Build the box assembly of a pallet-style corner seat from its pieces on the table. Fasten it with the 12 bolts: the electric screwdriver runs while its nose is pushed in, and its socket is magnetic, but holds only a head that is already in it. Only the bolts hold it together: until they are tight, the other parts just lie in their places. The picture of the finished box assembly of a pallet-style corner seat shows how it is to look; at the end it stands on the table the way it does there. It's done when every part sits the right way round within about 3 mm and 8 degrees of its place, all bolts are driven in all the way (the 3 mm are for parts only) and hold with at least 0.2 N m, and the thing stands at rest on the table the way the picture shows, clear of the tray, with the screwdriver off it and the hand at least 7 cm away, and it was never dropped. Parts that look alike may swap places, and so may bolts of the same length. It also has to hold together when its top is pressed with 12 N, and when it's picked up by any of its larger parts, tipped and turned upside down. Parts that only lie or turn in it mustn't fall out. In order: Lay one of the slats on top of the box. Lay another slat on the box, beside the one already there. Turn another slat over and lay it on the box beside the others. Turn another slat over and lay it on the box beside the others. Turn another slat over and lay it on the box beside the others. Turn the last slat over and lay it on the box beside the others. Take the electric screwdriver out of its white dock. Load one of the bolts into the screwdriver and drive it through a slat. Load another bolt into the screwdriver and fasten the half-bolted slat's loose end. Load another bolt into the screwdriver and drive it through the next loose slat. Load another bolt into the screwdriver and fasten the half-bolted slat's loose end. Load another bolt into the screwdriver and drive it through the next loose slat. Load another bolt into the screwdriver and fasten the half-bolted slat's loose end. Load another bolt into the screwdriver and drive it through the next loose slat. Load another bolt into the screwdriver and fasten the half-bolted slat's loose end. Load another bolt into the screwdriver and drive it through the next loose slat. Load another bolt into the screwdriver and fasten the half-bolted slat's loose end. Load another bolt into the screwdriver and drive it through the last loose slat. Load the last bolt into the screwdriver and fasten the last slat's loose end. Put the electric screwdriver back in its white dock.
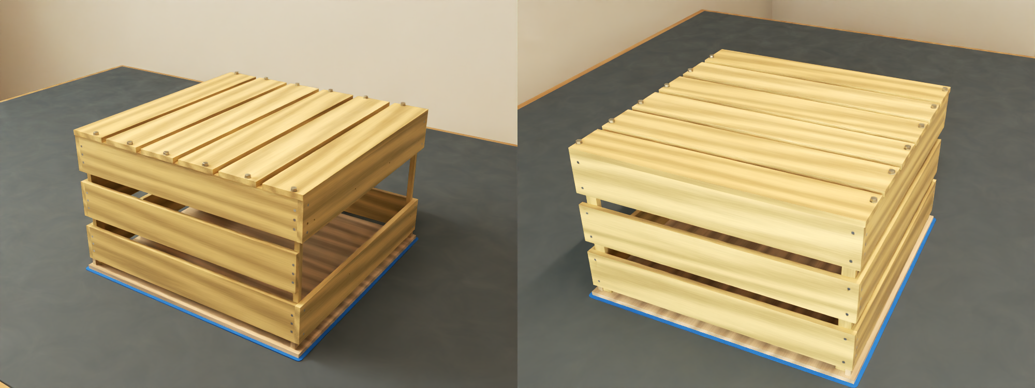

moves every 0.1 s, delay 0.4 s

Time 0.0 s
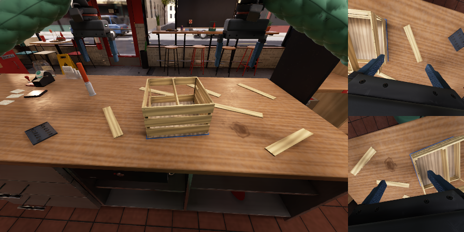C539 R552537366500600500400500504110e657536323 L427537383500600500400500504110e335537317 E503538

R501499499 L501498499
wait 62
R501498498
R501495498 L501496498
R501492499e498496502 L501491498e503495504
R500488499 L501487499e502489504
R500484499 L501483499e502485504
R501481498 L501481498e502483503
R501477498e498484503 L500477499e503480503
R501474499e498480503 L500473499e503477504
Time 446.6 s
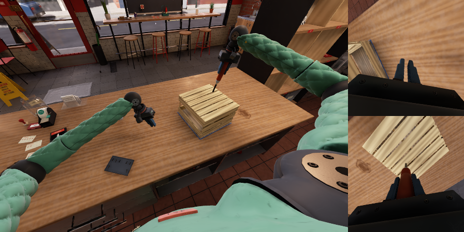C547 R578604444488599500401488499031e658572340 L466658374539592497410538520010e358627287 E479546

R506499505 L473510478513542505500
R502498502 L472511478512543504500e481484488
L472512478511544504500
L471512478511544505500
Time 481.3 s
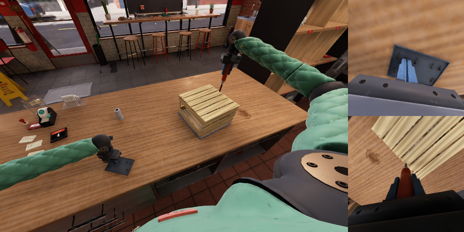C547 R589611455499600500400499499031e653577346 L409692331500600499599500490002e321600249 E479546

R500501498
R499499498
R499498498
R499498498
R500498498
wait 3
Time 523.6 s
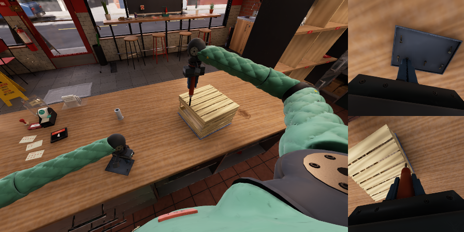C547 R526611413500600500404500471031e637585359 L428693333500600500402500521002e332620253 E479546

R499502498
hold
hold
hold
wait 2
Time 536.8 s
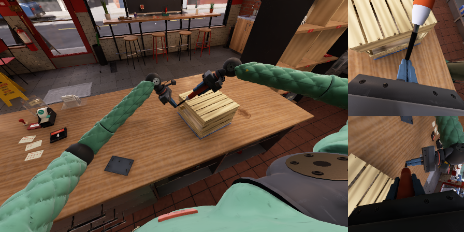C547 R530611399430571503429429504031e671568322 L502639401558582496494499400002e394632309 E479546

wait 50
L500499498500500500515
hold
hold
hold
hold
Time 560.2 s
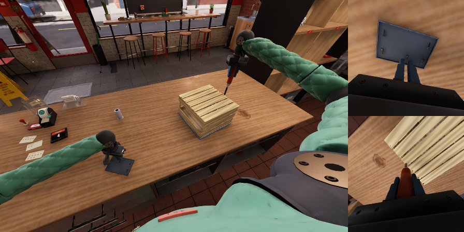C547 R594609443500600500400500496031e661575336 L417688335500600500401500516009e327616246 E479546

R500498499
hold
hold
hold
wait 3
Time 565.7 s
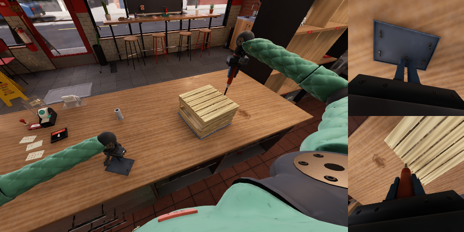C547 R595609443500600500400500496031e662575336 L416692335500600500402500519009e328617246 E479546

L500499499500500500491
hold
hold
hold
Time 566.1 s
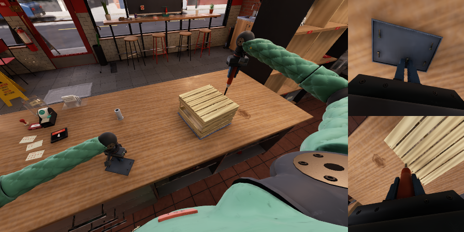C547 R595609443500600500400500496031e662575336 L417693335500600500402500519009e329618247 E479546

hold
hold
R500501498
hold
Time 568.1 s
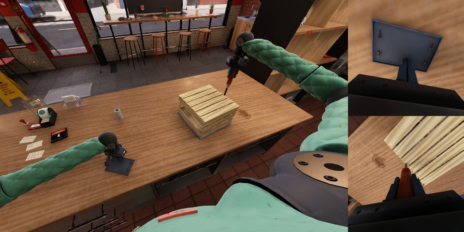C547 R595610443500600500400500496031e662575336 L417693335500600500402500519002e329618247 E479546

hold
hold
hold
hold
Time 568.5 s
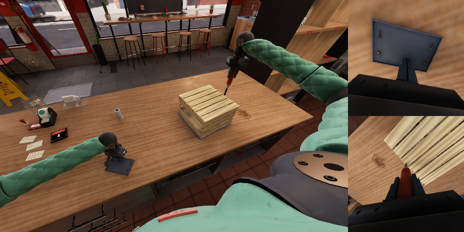C547 R595610443500600500400500496031e662575336 L417693335500600500402500519002e329618247 E479546

hold
R499501499
hold
hold
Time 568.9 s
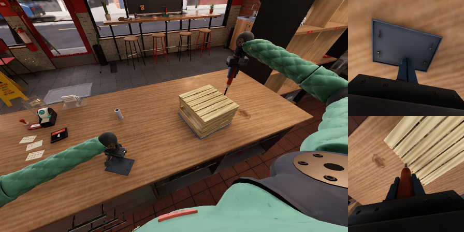C547 R595610443500600500400500496031e662575336 L417693335500600500402500519002e329618247 E479546

R500501498
hold
hold
hold
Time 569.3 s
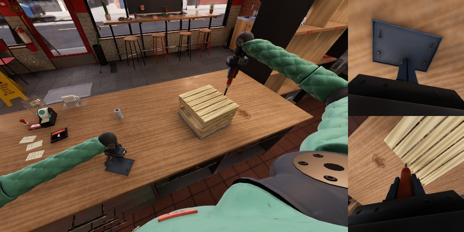C547 R595610443500600500400500496031e661576336 L417693335500600500402500519002e329618247 E479546

hold
hold
hold
R499501499
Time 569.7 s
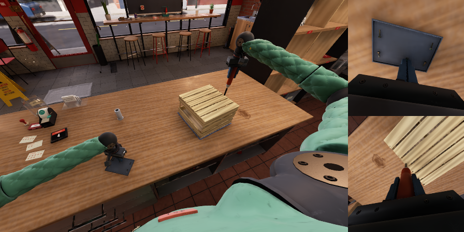C547 R595610443500600500400500496031e662575336 L417693335500600500402500519002e328618247 E479546

hold
hold
R500501498
hold
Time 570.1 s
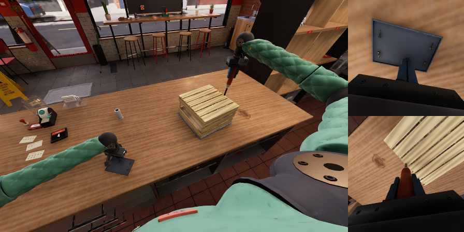C547 R595610443500600500400500496031e662575336 L417693335500600500402500519002e329618247 E479546

hold
hold
hold
hold
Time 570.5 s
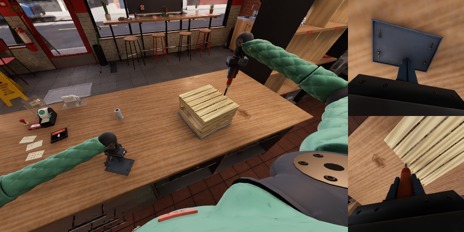C547 R595611443500600500400500495031e661576336 L417693335500600500402500519002e329618247 E479546

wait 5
R499499498
R499498498
R499498499
R499498499
hold
hold
hold
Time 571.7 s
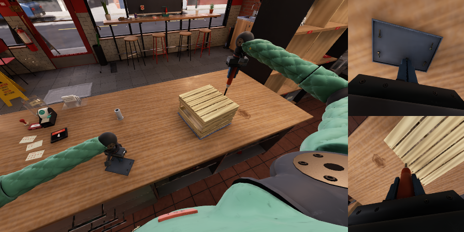C547 R595610443500600500400500496031e662575336 L417693335500600500402500519002e329618247 E479546

hold
hold
hold
hold
hold
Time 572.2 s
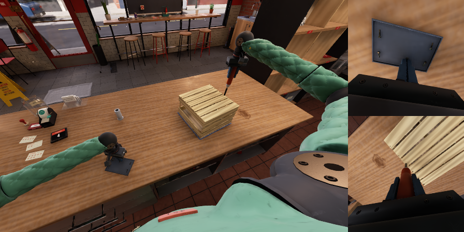C547 R594610443500600500400500496031e661576336 L417693335500600500402500519002e328618247 E479546

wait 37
R500497498 L501496500
R500495498 L503491502
R500493498 L508485507500497499500
R499490498 L514479512500493497500
R499487498 L523476518499488495500
R499488498 L530474524499483494500
R498489497 L536474530498478493500e522513536
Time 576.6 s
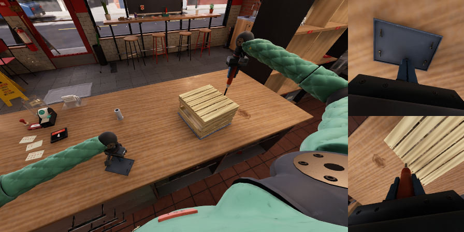C547 R594610443500600500400500496031e661575336 L417692335500600500402500519002e329618247 E479546

R495490494 L537476532497476491500
R487488488500500502500 L539476533496475490500
R478486482500501505500 L539476533495474491500
R470487476501501508500 L538478531495474491500
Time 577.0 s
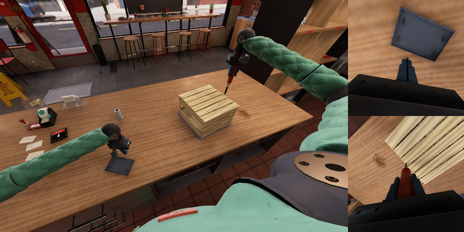C547 R594606443500600500400500496031e661575336 L427682344506600499400506502002e333620255 E479546

R462490470501502512500 L540478532494474491500e533513534
R458495467501502516500 L540479532493475491500
R456499466500502518500 L541478533492475491500
R455501466500502519500 L541479532491475491500
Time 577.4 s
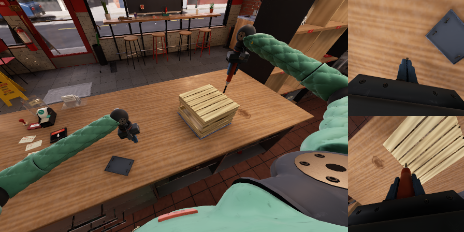C547 R589602438497600500400497496031e662574335 L443672358519598498408517465002e343625268 E479546

R454503468500502519500e508496489 L540479531490476491500
R453504468500502519500 L541478531489476491500e540507531
R454505469500502519500 L540479531489476491500
R456508470500502519500 L539479530489477491500
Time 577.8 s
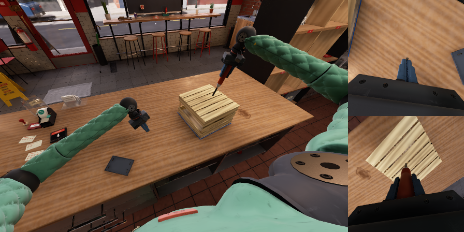C547 R572601425476597501403476499030e666571329 L460663373533594497430522432002e357631282 E479546

R459510473500502518500 L537482527489479492500
R461509476500501516500 L535482524489482493500
R466508480500501512500 L530485521491486495500
R473508485500501509500 L522488516495491497500
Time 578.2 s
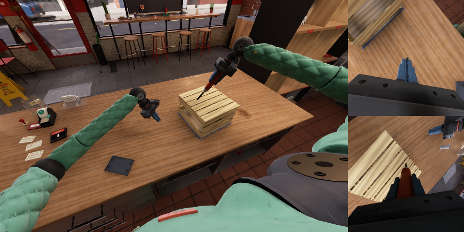C547 R555603414454589502411454501031e671567323 L475655385545589496458517411002e372634294 E479546

R480507490 L517491510497495498500
R488504494500500502500 L511493505499497499500
R493502496 L507495502500499499500
R496500498500500501500 L503497500
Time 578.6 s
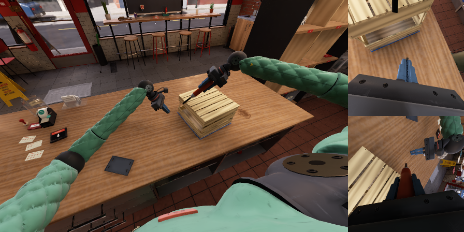C547 R536608402433574503426433504031e672568321 L492647398556583496489502401002e387636303 E479546

hold
hold
hold
R500498498
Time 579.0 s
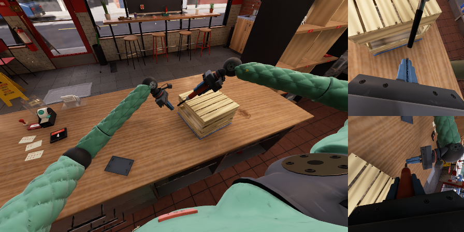C547 R531611400430571503429430504031e671571322 L497645402558582496494500400002e392635306 E479546

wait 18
L501497499e503495506
L503495499
L505493499
L507492498
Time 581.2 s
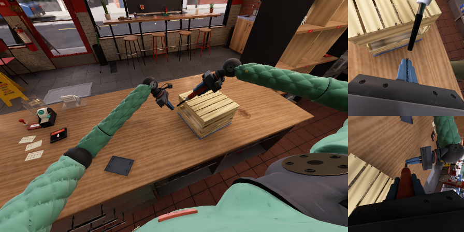C547 R530612400430571503429429504031e671571322 L498645402558581496494500400002e392635306 E479546

L507491498
L504493498
L502494498
L502495499
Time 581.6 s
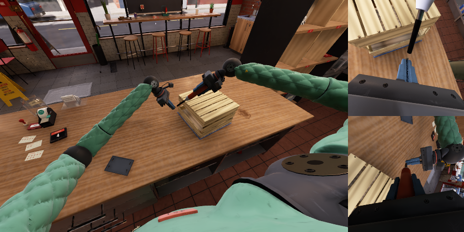C547 R530612400430571503429429504031e671571322 L499643402558581496494500400002e392634307 E479546

L503495499
L503495498
L504494498
L504493498
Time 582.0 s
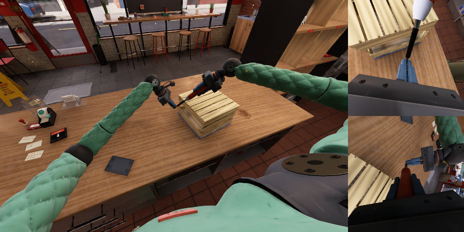C547 R530612400430571503429429504031e671571322 L501641402558581496494500400002e393633308 E479546

L504493498
L504493497
hold
L501495498
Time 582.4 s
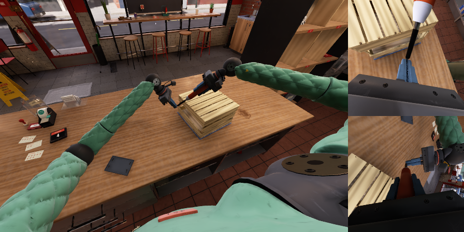C547 R531611400430571503429430504031e671571322 L502640402557582496494500400002e394632309 E479546

L501495499
L501495500
hold
L502496499
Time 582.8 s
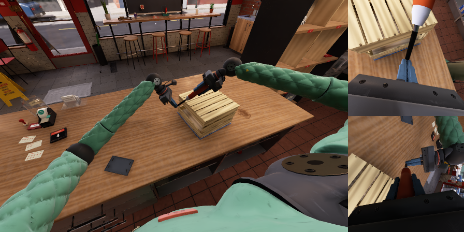C547 R531611400430571503429430504031e671571322 L503639401557582496494500400001e394632310 E479546

L503497498
R497500498500500501500
L501497497
L499498498
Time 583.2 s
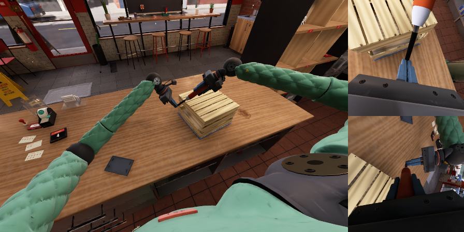C547 R531611400430571503429429504031e671570321 L503639402557582496494499400002e395632310 E479546

L498499498
L498499499
L499499499
hold
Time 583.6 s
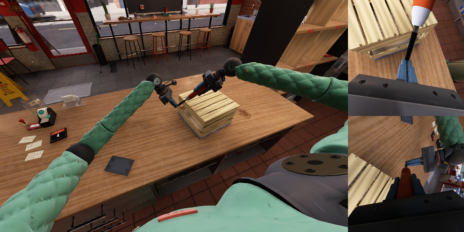C547 R531611400430571503429429504031e671571321 L503640402557582496494500400002e395632310 E479546

hold
hold
hold
hold
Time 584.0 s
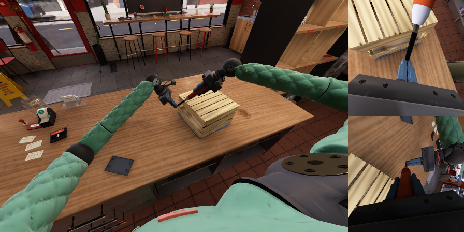C547 R530612400429571503429429504031e671571322 L503640402558582496494500400001e394633309 E479546

hold
hold
hold
hold
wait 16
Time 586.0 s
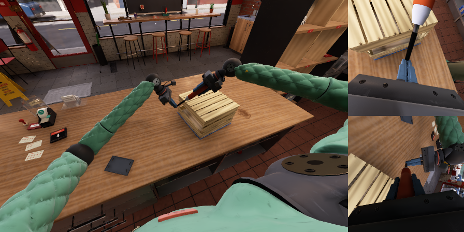C547 R530612400429571503429429504031e671571322 L503640402558581496494500400001e394633309 E479546

hold
hold
hold
hold
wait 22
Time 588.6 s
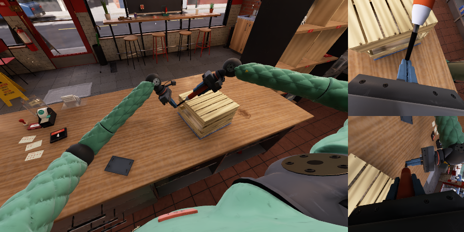C547 R530612400429571503429429504031e671571322 L503640402558581496494500400001e394633309 E479546

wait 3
L500499498500500500516
hold
R499497499
L499498499
hold
R501496498 L498499499
R502495498 L497500498
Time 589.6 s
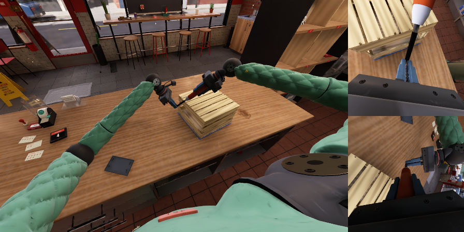C547 R530612400430571503429429504031e671571322 L503640402558582496494500400004e394633309 E479546

R504493498501499497500 L492503496
R505490498502498493500 L487506494501501500500
R504488498502496487500 L479509488503504501500
R504487499503493481500 L472511482505507503500
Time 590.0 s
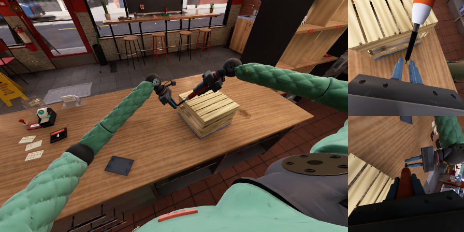C547 R530611400429571503430429504031e671571322 L502640402558581496494500400017e394633309 E479546

R501488500504491476500 L463514477508511505500
R499488501504490472500 L459515473510516506500
R497488502503489471500 L455517469511520507500
R497487502501489472500 L455518469512521508493e463493478
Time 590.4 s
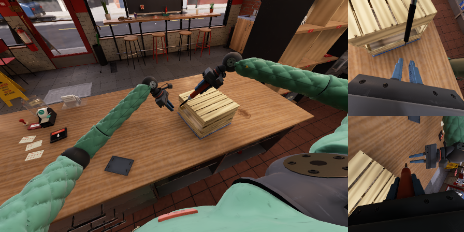C547 R533608400440580502420440499030e669571324 L495644398557582496490502401017e390634306 E479546

R496490502500491477500 L456518469512522508500
R495494501501493483500e470500530 L456517469511522508500
R496496500501495489500e481494520 L456517468510523508500
R498496499500497494500e489493512 L455517468509523509500
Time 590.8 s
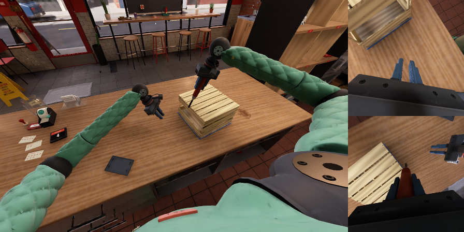C547 R533604401477597500404477483031e656581340 L478651387548588496465515407017e375635295 E479546

L455517469508523509500
L455518469508523508500
L455518470507523508500
R499498499 L454519470506524509500
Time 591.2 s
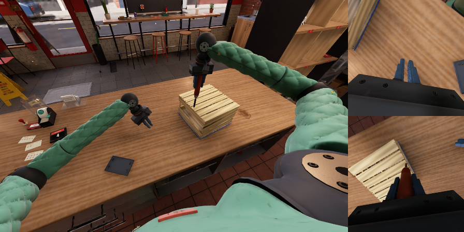C547 R533603402499600500403499474031e645581352 L460660374536593498435523428010e359631283 E479546

L455519470505525509500
L455519469505525509500e474483473
L456519470504524508500
L456520470503524509500
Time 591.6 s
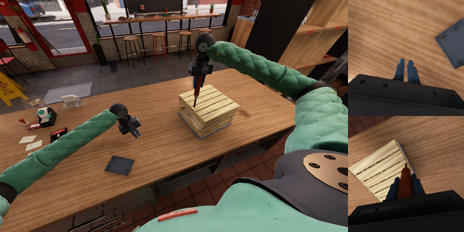C547 R533603402500600499404500474031e645580353 L441668361523597499412520457010e345627269 E479546

L460520472502521508500
L465518476501518506500
L472516481501513505500
L479514484501508504500
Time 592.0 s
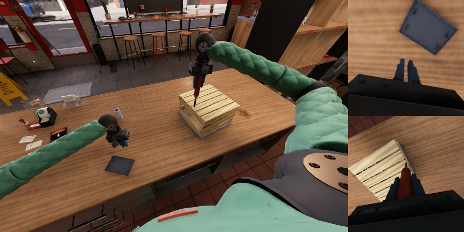C547 R533603402500600499404500474031e645580353 L422677348510599499401510493010e333619256 E479546

L487509489500504502500
L493505494e498497499
L497502498
hold
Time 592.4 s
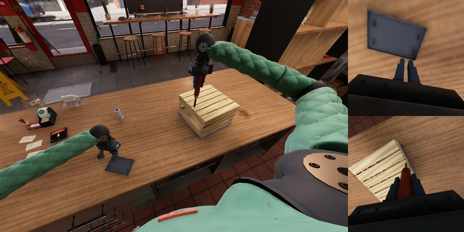C547 R533603402500600499404500474031e645580353 L409685339501600500401501517010e327615245 E479546

hold
hold
hold
hold
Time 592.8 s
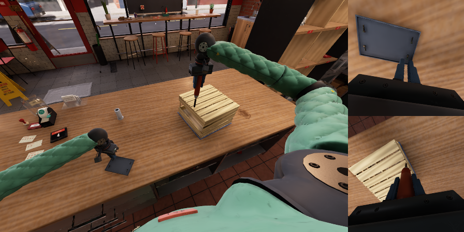C547 R533603402500600499404500474031e645580353 L406688337500600500402500519010e325613242 E479546

hold
hold
hold
hold
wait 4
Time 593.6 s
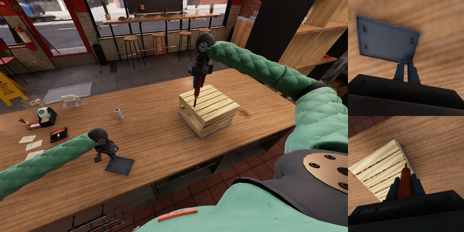C547 R533603402500600499404500474031e645580353 L406688337500600500402500519010e325613242 E479546

hold
hold
hold
hold
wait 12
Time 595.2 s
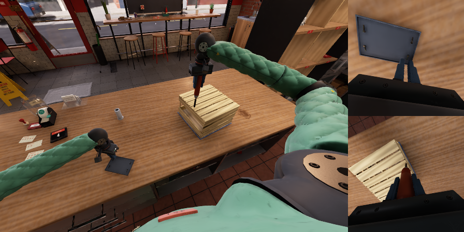C547 R533603402500600499404500474031e645580353 L406688337500600500402500519010e325613242 E479546

hold
hold
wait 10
R500499497
R500501496
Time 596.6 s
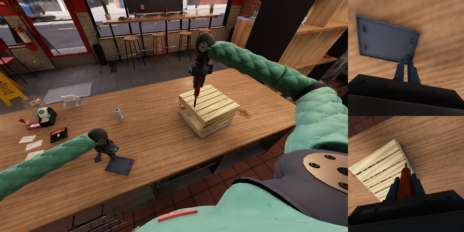C547 R533603402500600499404500474031e645580353 L406688337500600500402500519010e325613242 E479546

R500501496
R500501496
R500501497
R500501498
R500501499
